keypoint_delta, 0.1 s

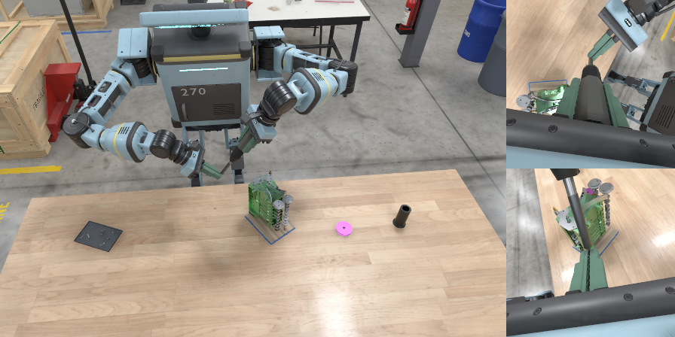R -126 936 872, 79 61 -7, -9 0 -100, 2. L -30 789 864, -49 87 5, -36 -25 90, 31. Base. Camera 1191, 0 72 69, 100 0 0

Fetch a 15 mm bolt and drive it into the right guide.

R498499502500499496500499505 L499500501511507471489492526 B500500500
